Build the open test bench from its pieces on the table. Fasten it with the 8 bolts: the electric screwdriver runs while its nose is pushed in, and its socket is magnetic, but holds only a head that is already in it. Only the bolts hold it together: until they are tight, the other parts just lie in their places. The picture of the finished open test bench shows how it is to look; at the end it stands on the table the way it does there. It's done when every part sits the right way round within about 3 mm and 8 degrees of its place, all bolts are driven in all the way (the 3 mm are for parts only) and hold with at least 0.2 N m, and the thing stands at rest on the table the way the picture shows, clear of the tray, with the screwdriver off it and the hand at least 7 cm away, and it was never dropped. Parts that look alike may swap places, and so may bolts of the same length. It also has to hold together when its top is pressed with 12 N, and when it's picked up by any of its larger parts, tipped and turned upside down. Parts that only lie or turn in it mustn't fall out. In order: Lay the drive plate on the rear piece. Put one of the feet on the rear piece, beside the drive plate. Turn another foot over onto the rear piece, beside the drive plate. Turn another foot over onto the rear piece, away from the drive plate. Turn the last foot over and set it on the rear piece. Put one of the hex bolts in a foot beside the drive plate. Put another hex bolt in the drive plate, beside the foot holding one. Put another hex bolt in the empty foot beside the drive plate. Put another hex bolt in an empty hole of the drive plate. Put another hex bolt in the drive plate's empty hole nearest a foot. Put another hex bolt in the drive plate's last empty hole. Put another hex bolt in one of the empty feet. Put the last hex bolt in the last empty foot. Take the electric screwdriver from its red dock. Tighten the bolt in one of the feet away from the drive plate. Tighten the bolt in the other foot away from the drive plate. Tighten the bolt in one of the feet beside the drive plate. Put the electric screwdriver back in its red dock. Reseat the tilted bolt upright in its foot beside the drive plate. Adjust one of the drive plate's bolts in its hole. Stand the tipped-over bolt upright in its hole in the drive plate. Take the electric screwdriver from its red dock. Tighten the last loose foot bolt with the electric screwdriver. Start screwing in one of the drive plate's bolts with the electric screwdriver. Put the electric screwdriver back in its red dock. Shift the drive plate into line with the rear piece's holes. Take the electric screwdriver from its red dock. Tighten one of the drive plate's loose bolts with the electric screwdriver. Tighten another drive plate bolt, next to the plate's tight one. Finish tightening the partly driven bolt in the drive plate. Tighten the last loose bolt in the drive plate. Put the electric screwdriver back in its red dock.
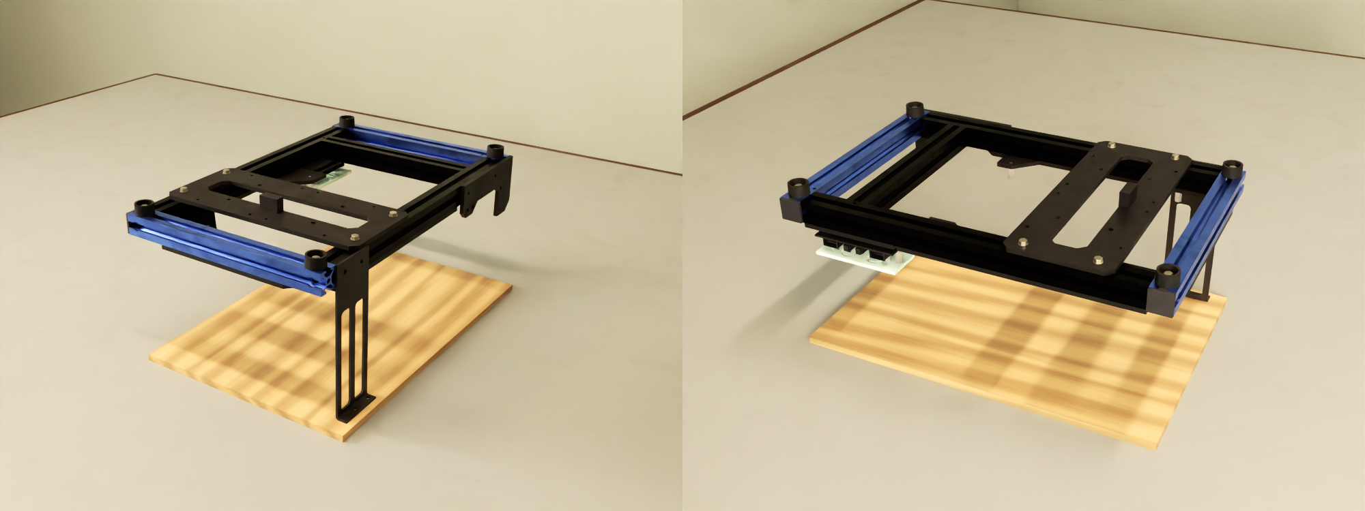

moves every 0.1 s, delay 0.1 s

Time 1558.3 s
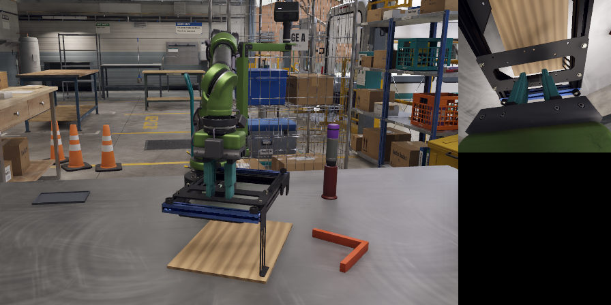C513 R498572462500600500596500471030e499496538

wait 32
R500498500
R500493500
R503487503500500499500
R512485511502500496500
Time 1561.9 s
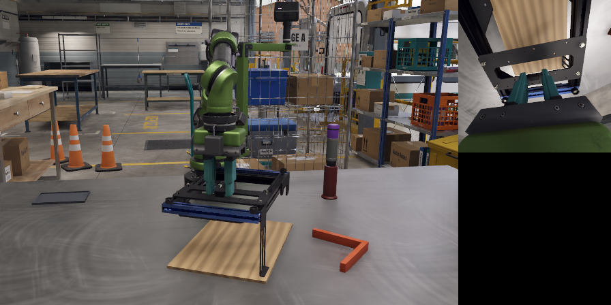C513 R499569462500600500596500471030e499495538

R522486519504501494532
R530490528506502492500
R535495536508502490500
R535498539509502490500
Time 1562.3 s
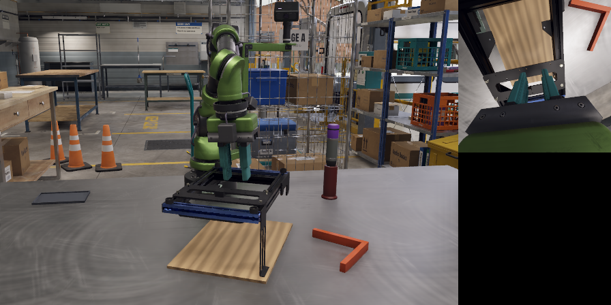C513 R509564472511599507595492469033e499491543

R536499540510502490500
R536499541510502491500
R536498541510502492500
R536498540511502492500
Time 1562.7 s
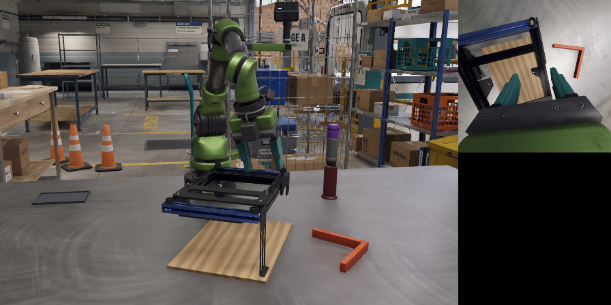C513 R525564491525595520592483464062e499486551

R534499540512502493500
R533500541512502494500
R533501542511502494500
R532503541512502495500
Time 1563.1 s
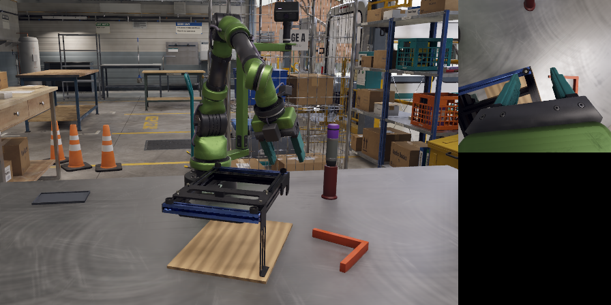C513 R540564509535587535589481458062e500483557

R531504540512502496500
R529504540512503496500
R527504540513502497500
R527504541513502498500
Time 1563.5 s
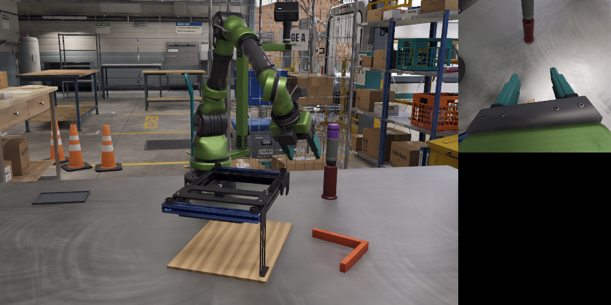C513 R553565527542577549586484452062e502482561

R528504543513502498500
R529506542513502499500
R528507540513502500500
R522508535511502500500
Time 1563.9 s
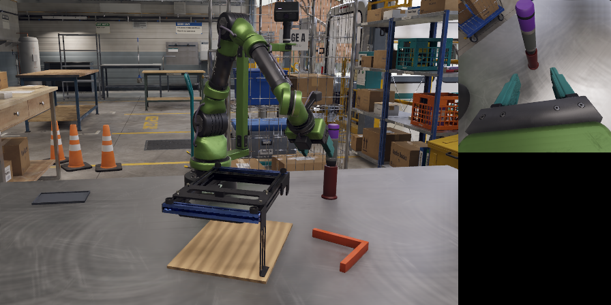C513 R566568546544565562584493447062e506483562

R517508528508501500500
R512507518505501500500
R507507511503501500500
R502506506502500500500
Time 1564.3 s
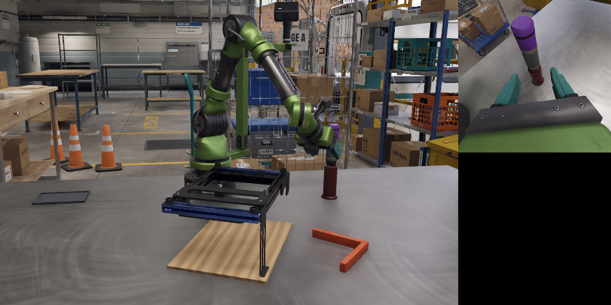C513 R573571557545558568583499445062e510484561

R500506502
hold
hold
hold
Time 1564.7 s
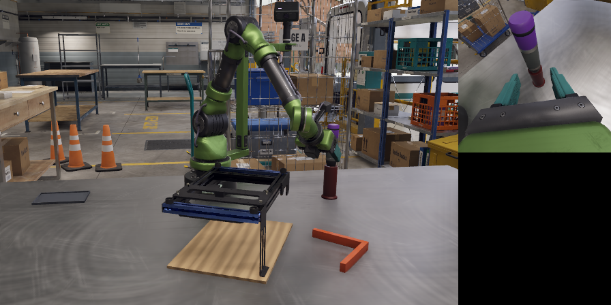C513 R573573558545557568583500445062e511485560

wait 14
R500500501
R502500504
R506501508
R509501512
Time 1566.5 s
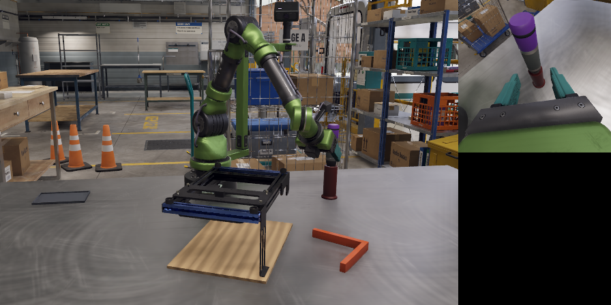C513 R574573559545557568583500445062e511485560

R510500515
R511500517
R510501515
R508500511
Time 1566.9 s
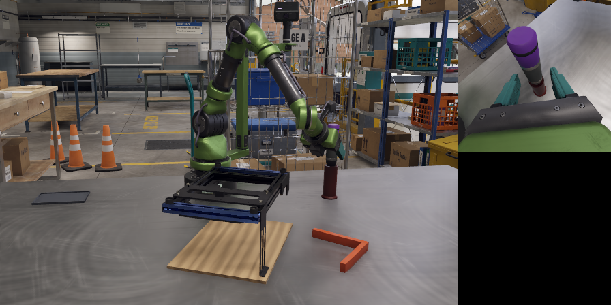C513 R578573566545557568583500445062e512484563

R505500508
R503500505
R503500502
hold
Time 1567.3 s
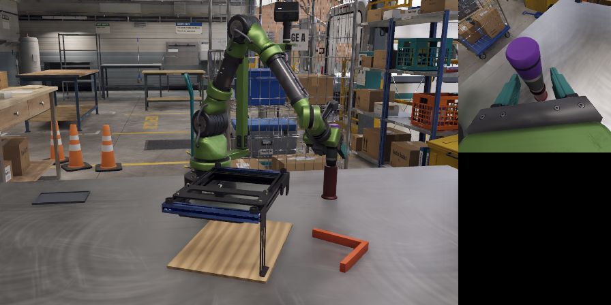C513 R580573569545557568583500445062e513484564

hold
R500500500500500500460
R500500500500500500460
R499500500500500500460
hold
R500500500
R500500500500500500460
